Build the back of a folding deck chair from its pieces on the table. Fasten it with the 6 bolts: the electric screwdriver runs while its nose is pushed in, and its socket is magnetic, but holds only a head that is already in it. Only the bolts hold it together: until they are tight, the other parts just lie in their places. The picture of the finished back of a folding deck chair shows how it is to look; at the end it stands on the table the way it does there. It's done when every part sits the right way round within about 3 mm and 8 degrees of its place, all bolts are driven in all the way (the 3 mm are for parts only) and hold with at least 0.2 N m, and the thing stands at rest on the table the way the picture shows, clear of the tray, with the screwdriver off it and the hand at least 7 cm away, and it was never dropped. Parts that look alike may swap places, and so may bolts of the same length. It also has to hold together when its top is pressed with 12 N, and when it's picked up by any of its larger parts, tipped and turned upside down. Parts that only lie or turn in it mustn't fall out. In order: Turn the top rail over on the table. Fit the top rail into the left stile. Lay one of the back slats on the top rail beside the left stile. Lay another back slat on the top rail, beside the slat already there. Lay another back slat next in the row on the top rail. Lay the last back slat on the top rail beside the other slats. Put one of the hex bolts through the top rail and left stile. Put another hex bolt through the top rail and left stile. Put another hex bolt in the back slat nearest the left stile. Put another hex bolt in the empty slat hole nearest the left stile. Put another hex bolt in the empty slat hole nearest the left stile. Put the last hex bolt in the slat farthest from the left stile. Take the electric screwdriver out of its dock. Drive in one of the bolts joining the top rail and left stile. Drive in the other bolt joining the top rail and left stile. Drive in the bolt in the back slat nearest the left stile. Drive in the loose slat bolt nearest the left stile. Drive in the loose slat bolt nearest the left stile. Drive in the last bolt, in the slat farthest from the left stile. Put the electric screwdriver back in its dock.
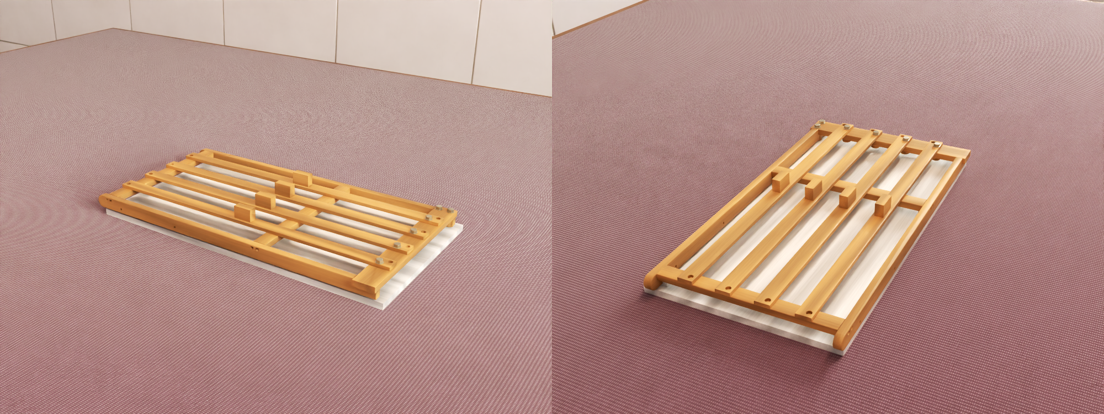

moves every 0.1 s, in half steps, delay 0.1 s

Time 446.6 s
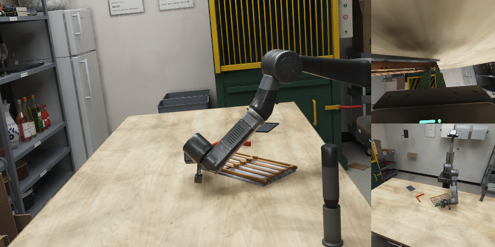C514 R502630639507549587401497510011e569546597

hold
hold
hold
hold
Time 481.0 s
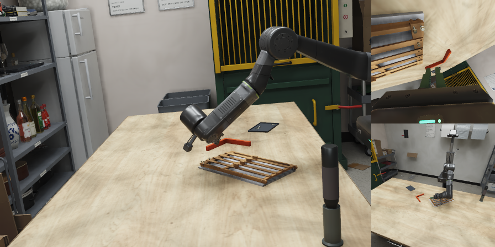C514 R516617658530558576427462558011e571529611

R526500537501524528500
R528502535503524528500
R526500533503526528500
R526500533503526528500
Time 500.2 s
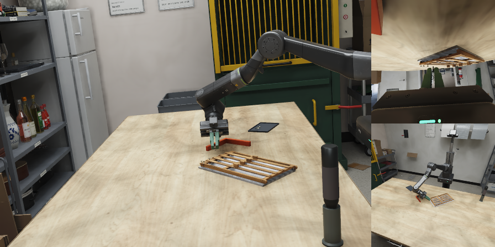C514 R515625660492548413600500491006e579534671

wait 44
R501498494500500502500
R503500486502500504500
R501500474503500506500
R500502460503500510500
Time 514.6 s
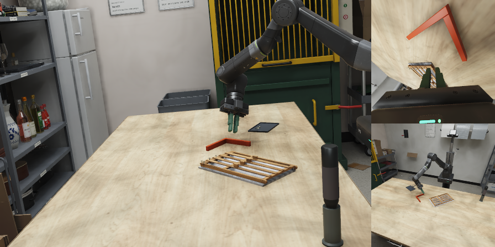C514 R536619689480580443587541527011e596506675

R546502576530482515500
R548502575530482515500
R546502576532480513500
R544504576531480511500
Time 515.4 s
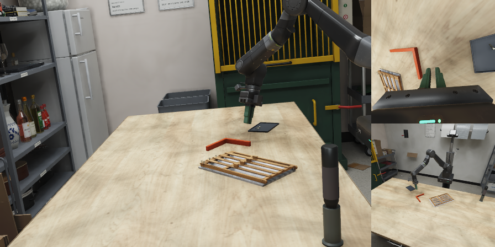C514 R556621724473593477564535568011e609499684

R544504576531480507500
R544502578533480505500
R542502576533480505500
R542506574530482503500
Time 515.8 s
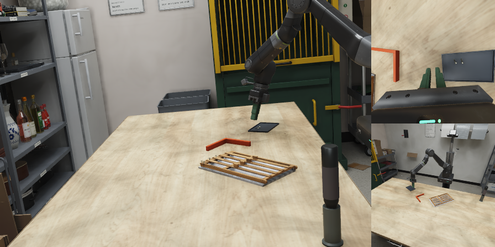C514 R566622741470595495550520584011e614497688

R539522568528484503500
R530534553524486501500
R517534526514492501500
R504522504
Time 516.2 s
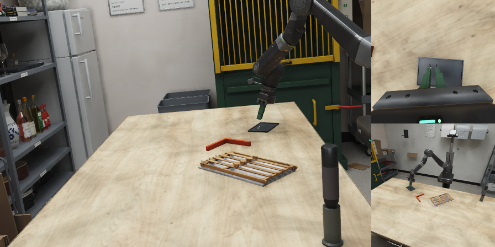C514 R574627757468594512538501593011e617502695

R504512498
R502504498
hold
hold
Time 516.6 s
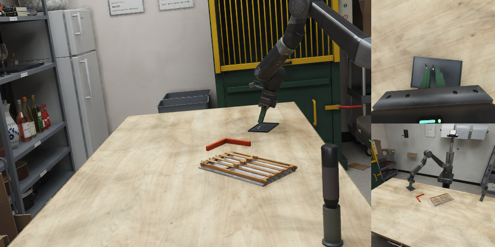C514 R574630757468594513537500593011e617503695

R502498498
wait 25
R500504500
R500514502
R498520502500502500500
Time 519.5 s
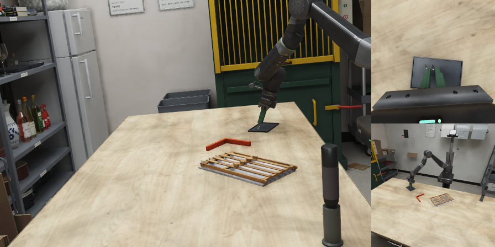C514 R574631758468594513538500593011e617503695

R498522500
R498518500
R500510498
R502504498
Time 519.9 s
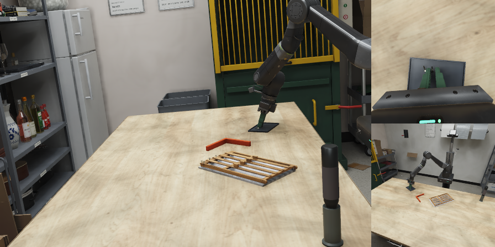C514 R574636758468594513538500592011e615507697

hold
R502502498500500498500
hold
hold
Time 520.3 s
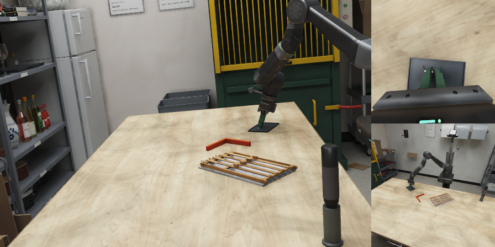C514 R574636758469594513538500592011e615507697

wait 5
R502498498
R502498496
R501498494
R501500494
R502502496
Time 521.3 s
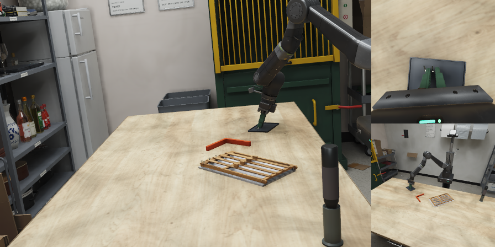C514 R574636758469594513538500592011e615507697

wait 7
R502502496500500500497
R502502496500500500507
hold
R502502498
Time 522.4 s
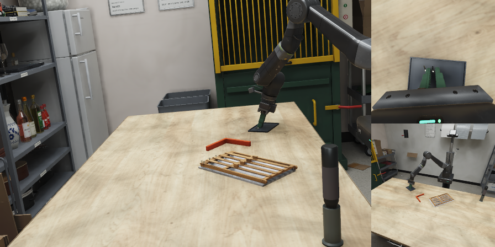C514 R574636758469594514538500592011e615507697

hold
R500502498500500500497
hold
hold
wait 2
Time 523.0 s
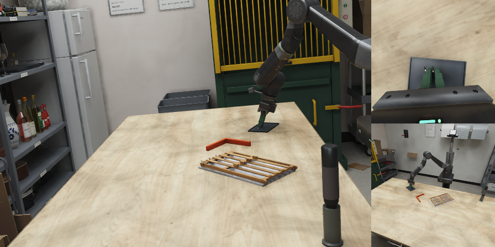C514 R574636758469594514538500592008e615507697

hold
R502502498
hold
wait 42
R502494498
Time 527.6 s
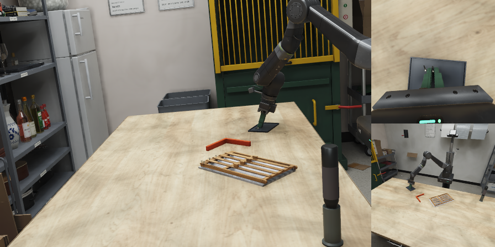C514 R574636758469594514538500592006e615507697

R500480498
R495454492496502500500
R492432479490506501500
R482436464484512500500
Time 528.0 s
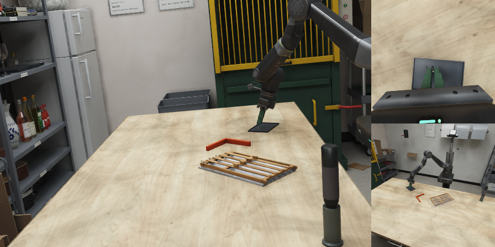C514 R572627756469594511540503591006e616501693

R470460447476516497500
R465482437471520495500
R467492433469520495500
R467496433469520495500
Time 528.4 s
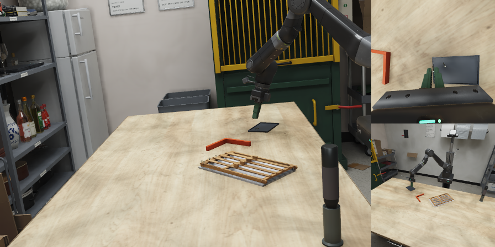C514 R565622743472596495553519582006e614498688

R469498433469520495500
R467498435471520493500
R467496437471520491500
R467496437471520491500
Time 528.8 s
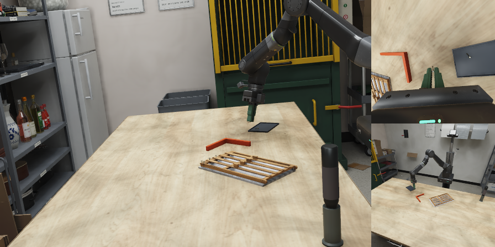C514 R558621729476594478567533567006e609500686

R469496437471520491500
R469496435471518489500
R469496437470518487500
R469496437470518487500
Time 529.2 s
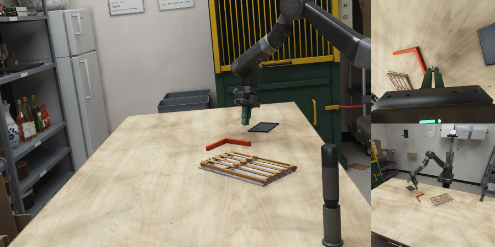C514 R550621715479590461579539548006e604504683

R467496437472518487500
R465494435472518485500
R467494433472518485500
R467494435472518483500
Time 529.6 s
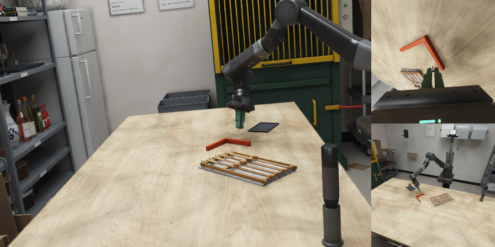C514 R542620701483582445588538528006e598508681

R467494437472516483500
R467494439472514483500
R467494439474516481500
R465494437474514479500
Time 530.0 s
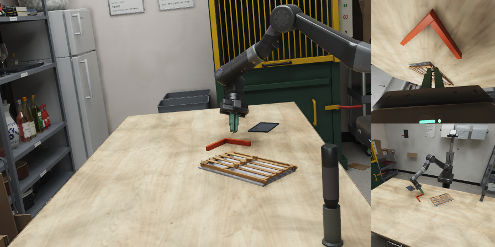C514 R536619689486572432595529512006e594513680

R465496435474514479500
R465496437474514479500
R465494439474512479500
R468506443476510480500
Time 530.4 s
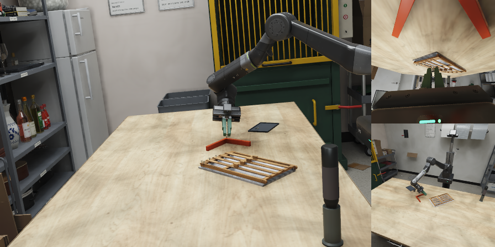C514 R528618675490560420599513497006e588519677

R470526447478508480500
R480532462484506486500
R492526483493504495500
R501516494498502500500
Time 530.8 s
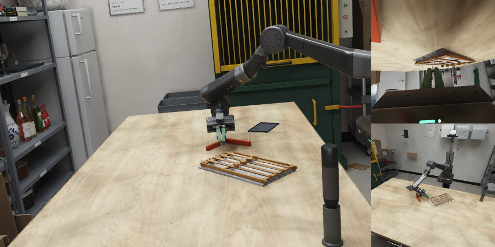C514 R522623666493549413600500491006e582530675

R502510498
R502506498
hold
hold
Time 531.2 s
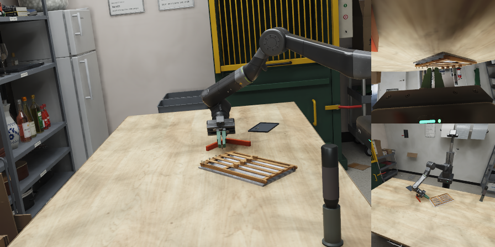C514 R522626666492549413600500491006e582532675

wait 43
R502498496
R501498488
R498498478
R498498464
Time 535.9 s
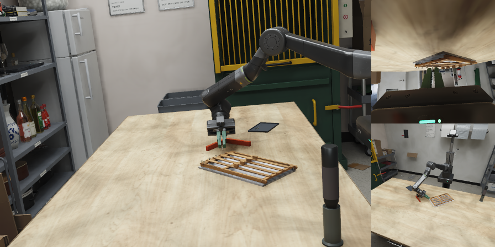C514 R522626664492549413600500491006e582532674

R498498458
R498500466
R500502482
R501502490500500498500
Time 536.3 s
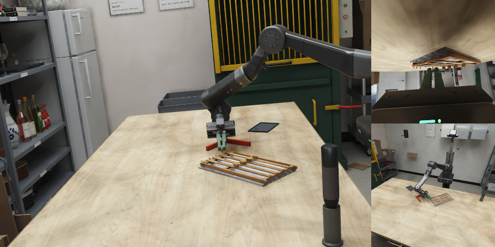C514 R521626657492549413600500491006e580530670

R501502492
R499500494
hold
R502498498
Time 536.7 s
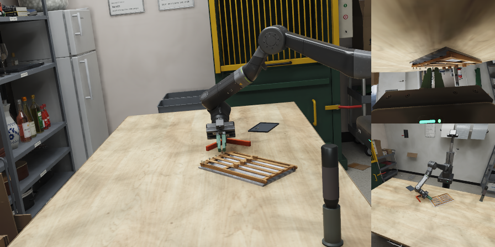C514 R521627656492549413600499491006e580530670

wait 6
R502500498
R502504498
R500508498
R500508498
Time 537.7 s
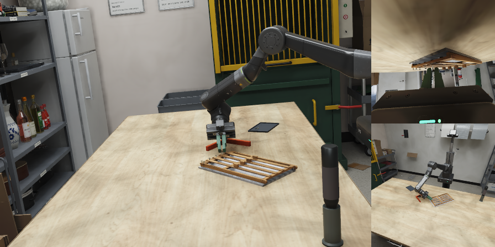C514 R521628656492549413600499491006e580531670

hold
hold
hold
hold
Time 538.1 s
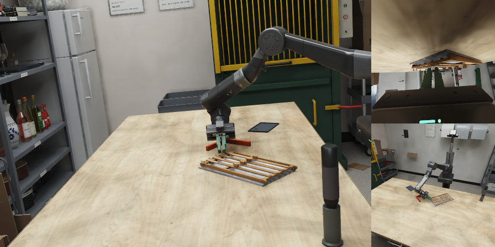C514 R521628656492548413600499491006e579531670

hold
hold
hold
hold
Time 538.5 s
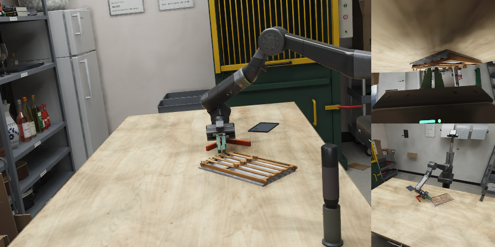C514 R521628656492548413600499491006e579531670

hold
hold
hold
hold
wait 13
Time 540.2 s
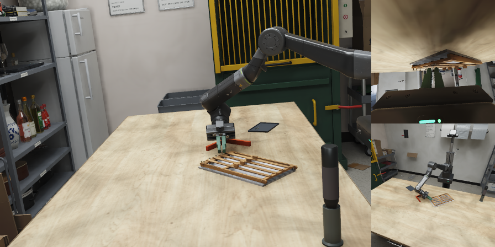C514 R521628656492548413600499491006e579532670

hold
hold
hold
hold
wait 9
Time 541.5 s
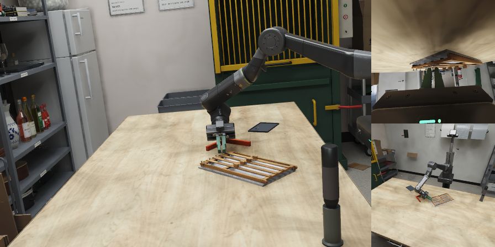C514 R521628656492548413600499491006e579532670

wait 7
R502498498
R504494498
hold
R502498498
R502506498
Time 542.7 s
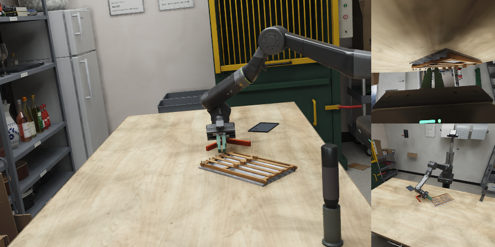C514 R521627656492549413600499491006e580531670

R502508498
hold
hold
hold
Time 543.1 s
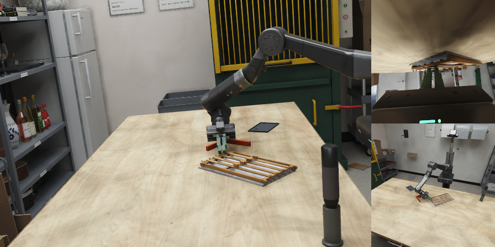C514 R521629655492549413600499491006e579532670

hold
hold
hold
hold
R500498498500500500505
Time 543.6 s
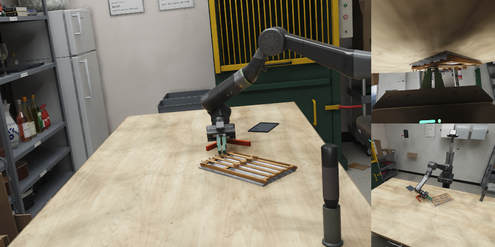C514 R521629655492549413600499491006e579532670

hold
hold
hold
hold
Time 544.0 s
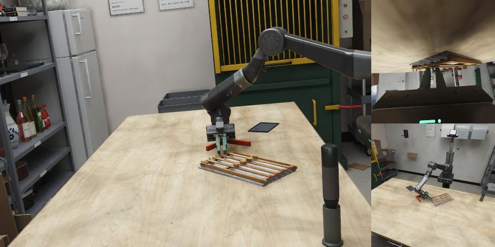C514 R521629655492549413600499491011e579532670

hold
hold
hold
hold
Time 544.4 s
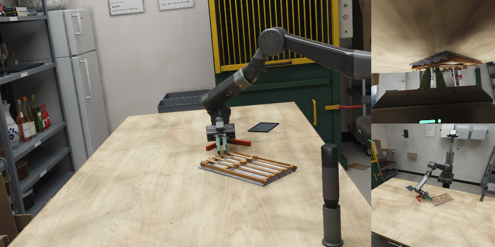C514 R521629655492549413600499491011e579532670

hold
hold
hold
hold
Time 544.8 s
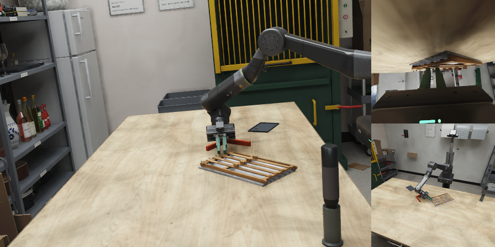C514 R521629655492549413600499491011e579532670

hold
hold
hold
hold
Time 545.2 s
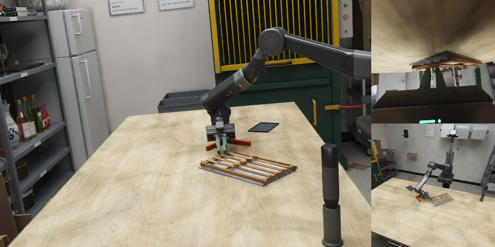C514 R521629655492549413600499491011e579532670

hold
hold
hold
hold
